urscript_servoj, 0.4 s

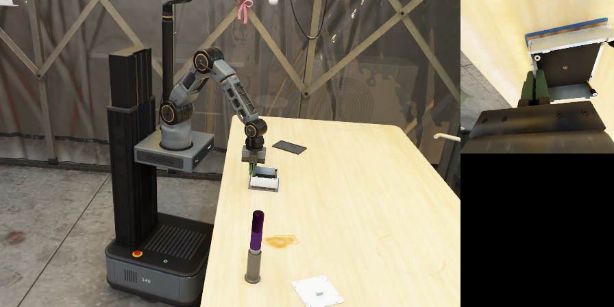R joints 19 28 110 -1 42 -120, 466 -144 812, 0 0 -100, 98 18 0, 2. Torso joints 405. Base. Camera 825 -1710 1613, -26 87 -41, 95 30 5
servoj([0.3378, 0.4932, 1.9200, -0.0109, 0.7283, -2.0926])
rq_move(249)
set_torso([0.405])
set_base([0.000, 0.000, 0.0000])

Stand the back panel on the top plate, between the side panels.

servoj([0.3404, 0.4840, 1.9237, -0.0108, 0.7337, -2.0952])
rq_move(242)
set_base([0.000, 0.000, -0.0001])
